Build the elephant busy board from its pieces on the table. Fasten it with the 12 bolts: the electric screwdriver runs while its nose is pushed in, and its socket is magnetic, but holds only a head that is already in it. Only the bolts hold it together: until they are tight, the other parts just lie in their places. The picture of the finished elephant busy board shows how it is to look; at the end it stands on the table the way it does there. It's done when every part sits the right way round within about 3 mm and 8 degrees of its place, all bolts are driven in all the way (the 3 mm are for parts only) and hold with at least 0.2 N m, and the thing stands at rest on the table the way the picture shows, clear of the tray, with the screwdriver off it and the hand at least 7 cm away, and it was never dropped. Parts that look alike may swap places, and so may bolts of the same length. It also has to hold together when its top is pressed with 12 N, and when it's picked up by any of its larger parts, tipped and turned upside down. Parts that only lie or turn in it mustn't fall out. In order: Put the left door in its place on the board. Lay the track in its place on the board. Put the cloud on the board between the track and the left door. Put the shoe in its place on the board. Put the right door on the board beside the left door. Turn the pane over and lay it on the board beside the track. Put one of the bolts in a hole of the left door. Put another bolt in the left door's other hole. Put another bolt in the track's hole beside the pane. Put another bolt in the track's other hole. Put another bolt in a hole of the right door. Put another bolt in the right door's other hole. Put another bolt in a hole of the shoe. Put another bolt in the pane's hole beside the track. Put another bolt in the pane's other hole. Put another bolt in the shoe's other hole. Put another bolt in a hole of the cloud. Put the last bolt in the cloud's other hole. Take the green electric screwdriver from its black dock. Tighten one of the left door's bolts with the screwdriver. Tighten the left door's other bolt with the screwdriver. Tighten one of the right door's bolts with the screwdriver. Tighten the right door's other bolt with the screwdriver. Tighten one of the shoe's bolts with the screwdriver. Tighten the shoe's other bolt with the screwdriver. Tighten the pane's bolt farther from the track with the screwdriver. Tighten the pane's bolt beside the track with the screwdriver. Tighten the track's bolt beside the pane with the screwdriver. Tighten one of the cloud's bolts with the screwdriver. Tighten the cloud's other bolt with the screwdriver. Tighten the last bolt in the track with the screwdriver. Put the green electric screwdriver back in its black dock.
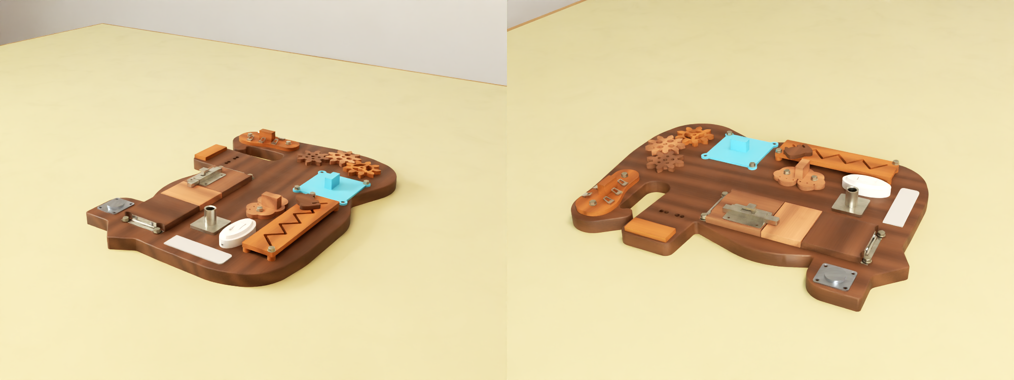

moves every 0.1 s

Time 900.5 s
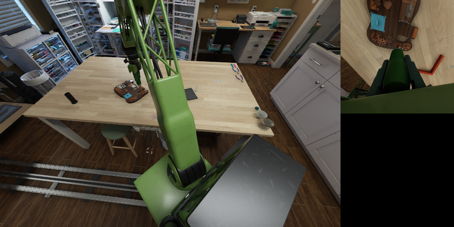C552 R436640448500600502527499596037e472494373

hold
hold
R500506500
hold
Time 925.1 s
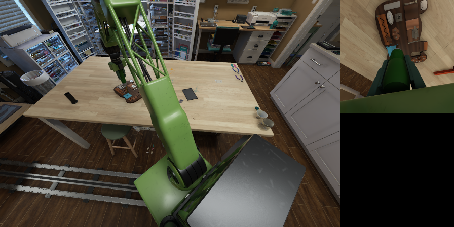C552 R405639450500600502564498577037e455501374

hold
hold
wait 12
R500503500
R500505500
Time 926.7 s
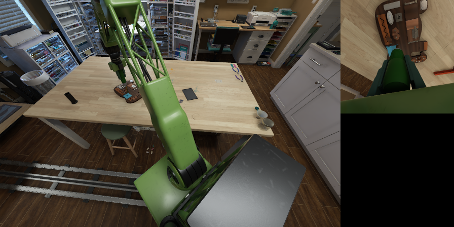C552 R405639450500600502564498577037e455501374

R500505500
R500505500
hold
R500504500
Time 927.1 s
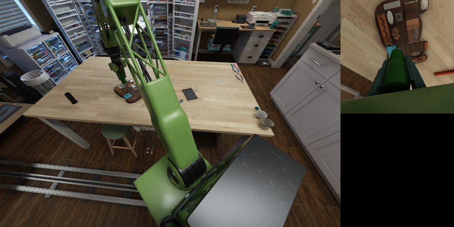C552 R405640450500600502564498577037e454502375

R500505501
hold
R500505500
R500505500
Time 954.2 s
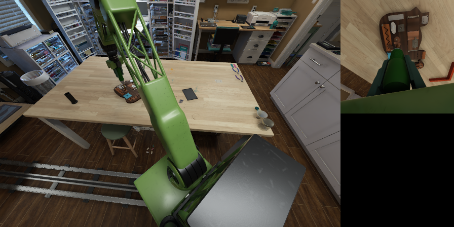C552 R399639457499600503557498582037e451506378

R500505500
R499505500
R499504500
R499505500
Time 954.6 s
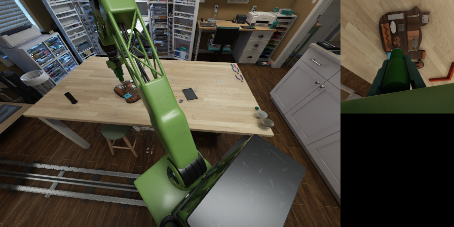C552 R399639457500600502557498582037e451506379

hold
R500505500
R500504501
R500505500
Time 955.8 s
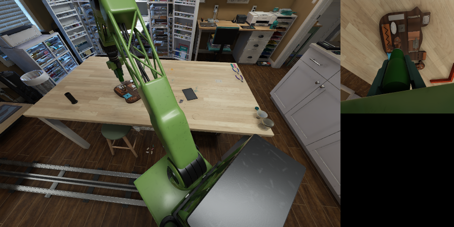C552 R398640458499600503557499582037e451507379

R500506500
R500506500
hold
R501506500
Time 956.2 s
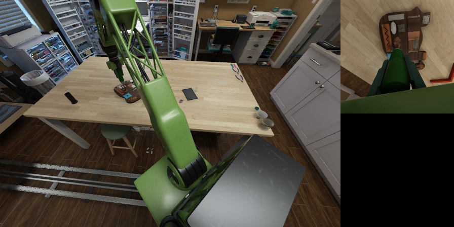C552 R398640458499600503557499582037e450507379

hold
R500506500
hold
R500506500
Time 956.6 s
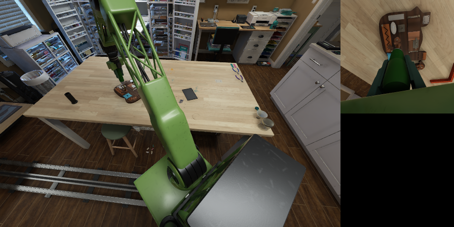C552 R398641458499600503557499582037e450507379

hold
hold
R501507500
hold
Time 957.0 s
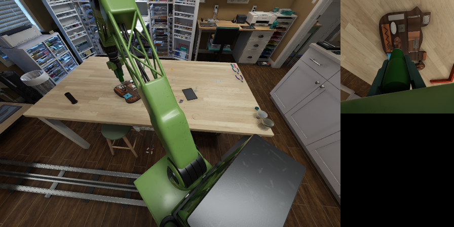C552 R398641458499600503557499582037e450507380

hold
R500506500
hold
R500506500
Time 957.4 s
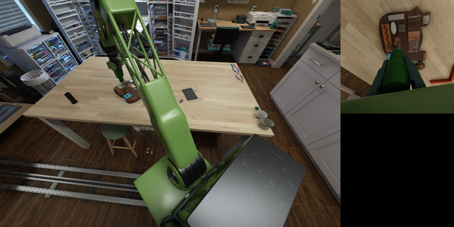C552 R398641458499600503557499582037e450507379

hold
hold
R500507500
hold
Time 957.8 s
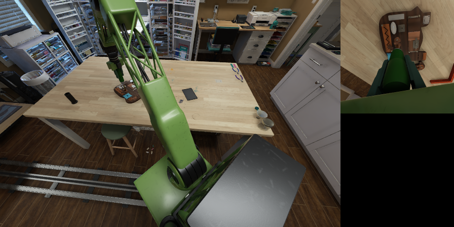C552 R398641458499600502556499583037e450507380

hold
hold
hold
hold
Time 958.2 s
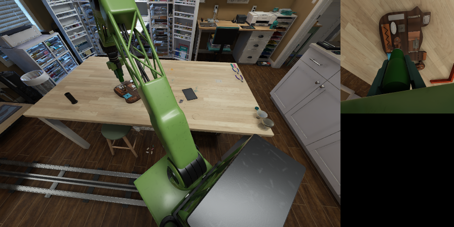C552 R398641458499600502557499582037e450507380

R500503500500499500500
R500493500500496500500
R500483500500495500500
R500481500500496500500
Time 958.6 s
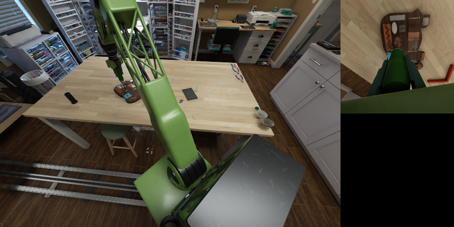C552 R398637457499600502552499585037e451506378

R500484500
R500492500
hold
hold
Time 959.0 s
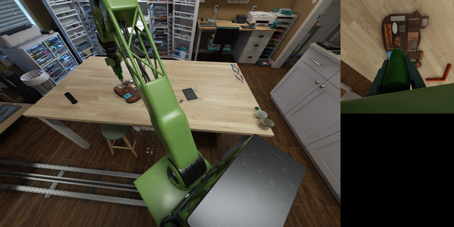C552 R398634457499600502552499586037e452504377

R501498500
hold
hold
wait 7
R496500503
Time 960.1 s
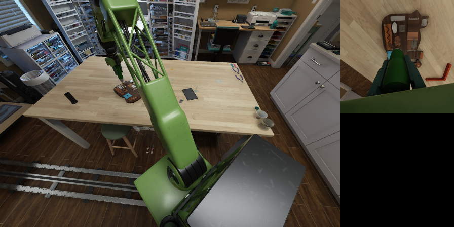C552 R398634458499600502552499586037e452504377

R488501510
R484502514500500499500
R485501513
R489499509
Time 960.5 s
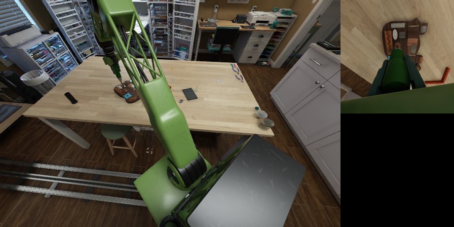C552 R392635463500600502552498586037e449509380

R495499505
hold
hold
hold
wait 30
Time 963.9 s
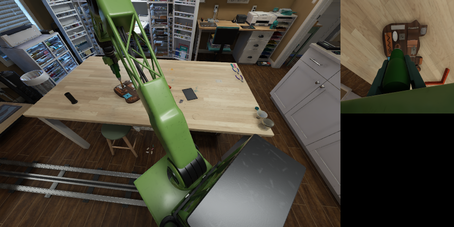C552 R392635464500600502552498586037e448510381

R502501498
R505505496500500501500
R505507496
R503505498
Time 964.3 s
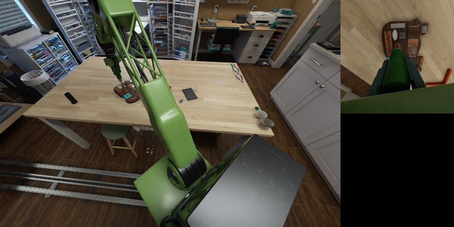C552 R393637462499600502552499586037e448509381

R501503499
R500501500
R500500500
R500501500
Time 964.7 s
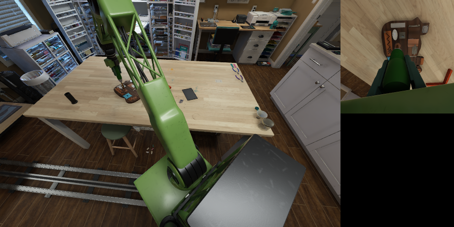C552 R393638462499600502552499586037e448510381

hold
hold
hold
R500501500
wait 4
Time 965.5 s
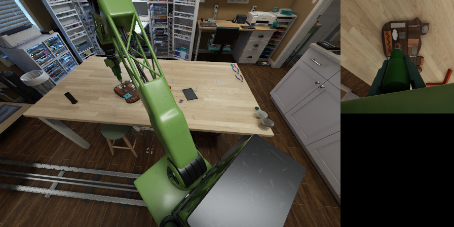C552 R393638462499600502552499586037e448510382

hold
hold
R500501500
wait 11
R500503500
R500505500
hold
R500504500
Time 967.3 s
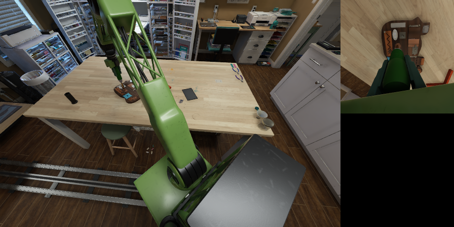C552 R393639462499600502552499586037e448510382

R500504500
R499505500500500500500
R499504500
R500504500
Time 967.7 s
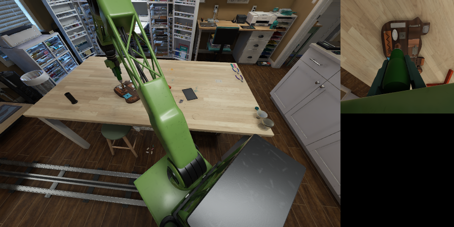C552 R393640462499600502552498586037e448510382

R500505501
hold
R500506501
hold
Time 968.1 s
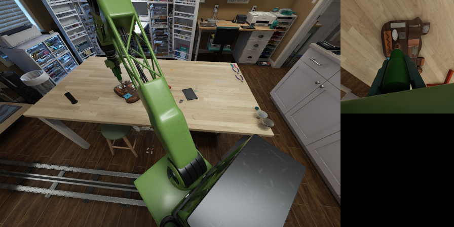C552 R393640462499600502552499586037e448510382

hold
R500506500
hold
hold
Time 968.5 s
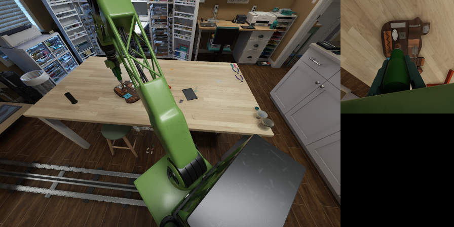C552 R393640462499600503552499586037e448510382

R500506501
hold
hold
hold
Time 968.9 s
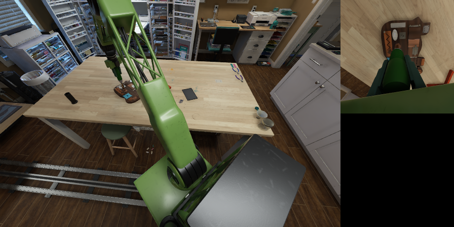C552 R393640462499600502552499586037e448510382

R499506500
hold
hold
R500506501
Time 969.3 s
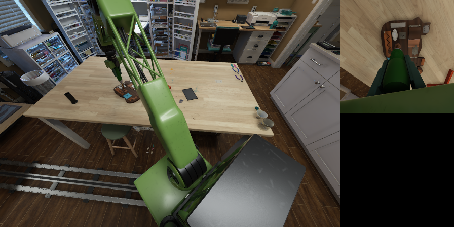C552 R393641462499600503552498586037e447511382

hold
R500506501
hold
hold
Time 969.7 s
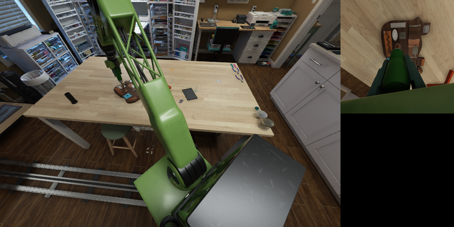C552 R393641462499600502552499586037e447511382

hold
R500506500
hold
hold
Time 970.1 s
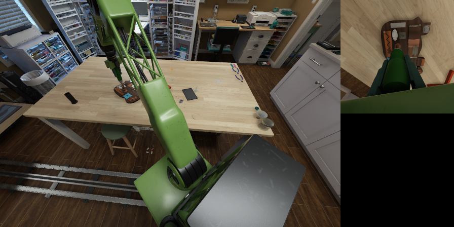C552 R393641462499600503552499586037e447511382

R500506501
hold
hold
R499506500
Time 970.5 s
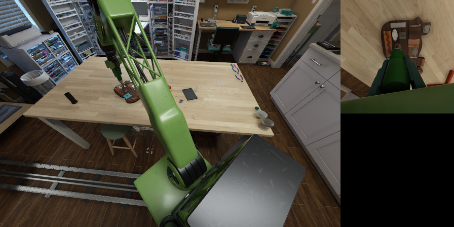C552 R393641462499600502552499586037e447511383

hold
hold
R500506501
hold
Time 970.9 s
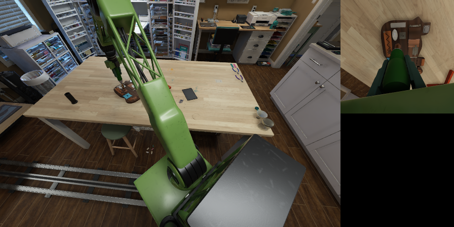C552 R393641462499600502552499586037e447511383

hold
R499500500500499500500
R499489500500496500500
R500481500500495500500
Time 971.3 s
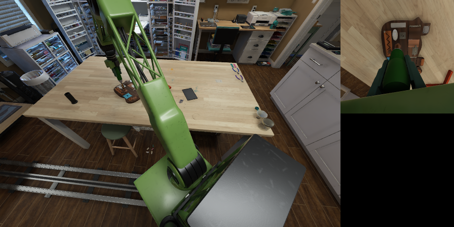C552 R393639462499600502549499587037e448510382

R500480500
R500486500
R500494500
hold
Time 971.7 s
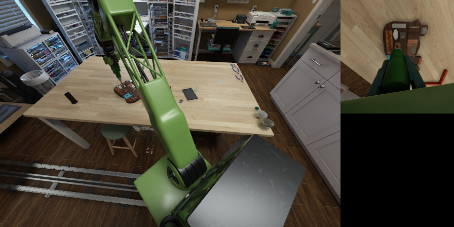C552 R393634462499600502547499588037e449508380

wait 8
R499499500
R491499501
R481499502
R471501502
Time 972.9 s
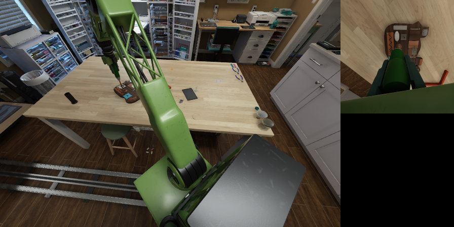C552 R389634463499600502547499588037e447510380

R465501503501500501500
R464501502
R468501502
R476500502
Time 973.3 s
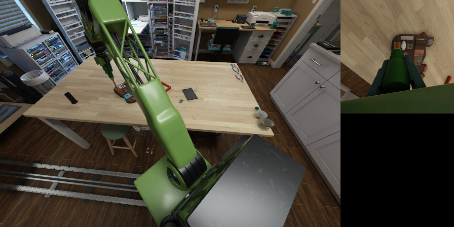C552 R375635464498600503547498588037e439516382

R483499501
R492499500
R497499500
hold
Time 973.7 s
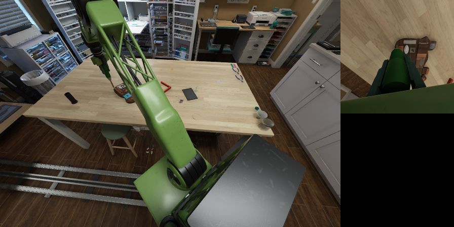C552 R370635464498600503548498588037e436518382

hold
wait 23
R502499500
R506501498
R508502497
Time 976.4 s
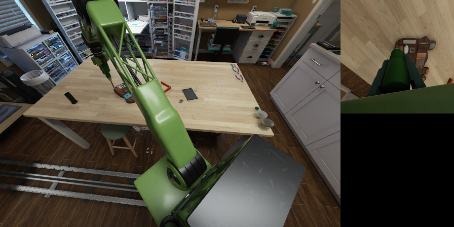C552 R371635464498600503547498588037e436517382

R506502498500500499500
R502502500
R500502500
R500501499
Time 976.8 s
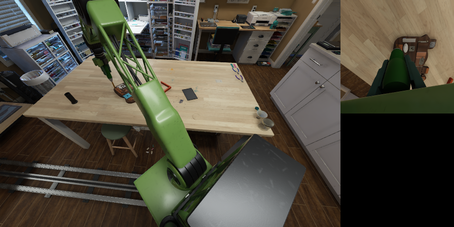C552 R373637463499600503547498588037e437517382

R499500499
R499501499
R499501499
hold
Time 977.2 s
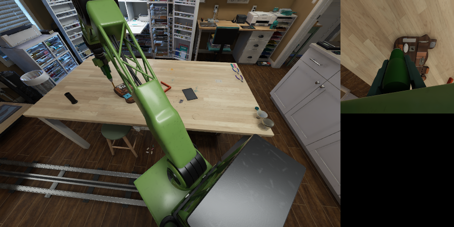C552 R372637463499600503547498588037e436517382

hold
hold
hold
hold
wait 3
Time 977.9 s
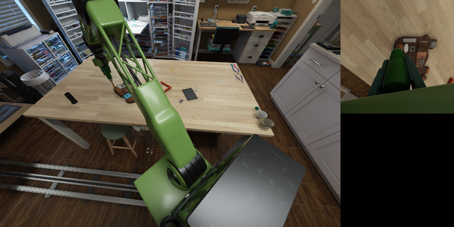C552 R372637463499600503547498588037e436517382

R500500500
hold
hold
hold
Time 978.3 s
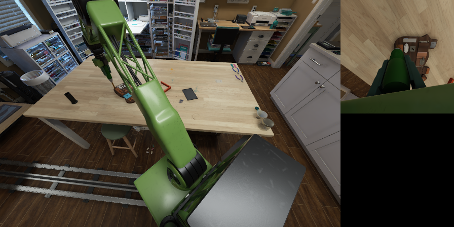C552 R372638463499600503547498588037e436517382

hold
hold
hold
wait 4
R499498500
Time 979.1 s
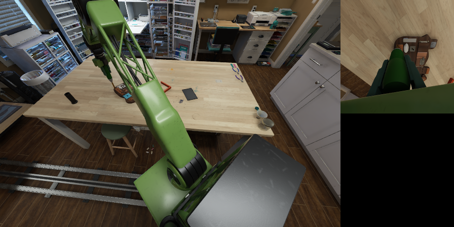C552 R372638463499600503547498588037e436517382

hold
R499498499
R499498499500500501500
R499499499
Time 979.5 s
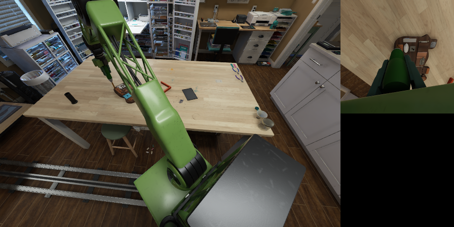C552 R372638463500600503547498588037e436517382

hold
hold
hold
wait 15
R499500500
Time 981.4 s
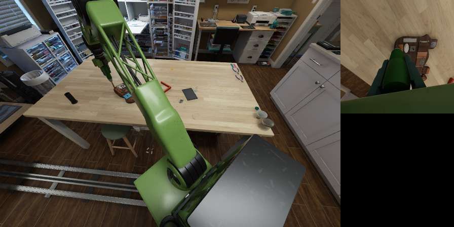C552 R372638463499600503547498588037e436518382

R499503500
R499505500
R499505500
R500504500
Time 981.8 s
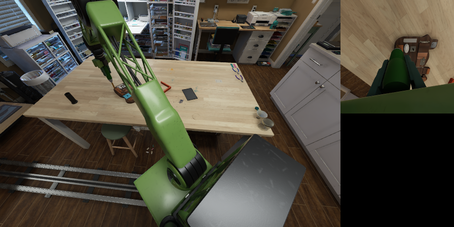C552 R372639463499600503547498588037e435518382

R500505500
R499505500
R499506500
hold
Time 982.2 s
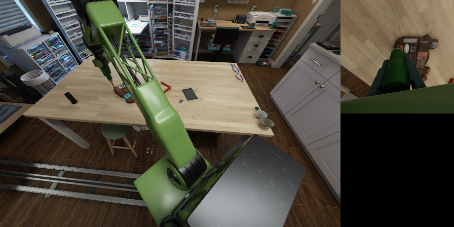C552 R372639463500600503547498588037e435518383

R500506500
R500507500
hold
hold
